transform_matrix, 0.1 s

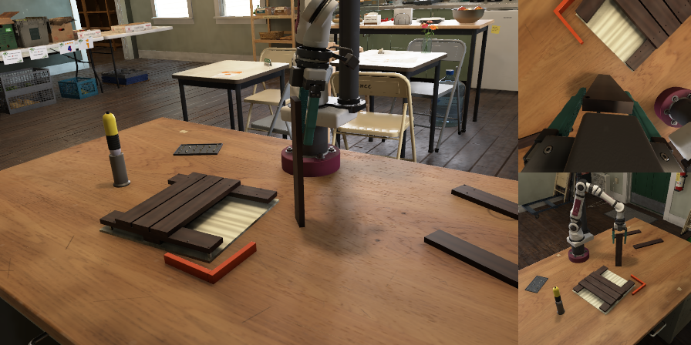R 288 170 210, 11 -11 -99, -70 -72 0, 70. Camera 1049 673 506, -71 -59 -38, -62 78 -7
matrix: 0.708 -0.699 0.105 0.288 -0.690 -0.716 -0.109 0.170 0.152 0.005 -0.988 0.210; gripper: 0.070

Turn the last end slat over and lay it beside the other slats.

matrix: 0.680 -0.699 0.221 0.285 -0.662 -0.715 -0.225 0.172 0.315 0.006 -0.949 0.206
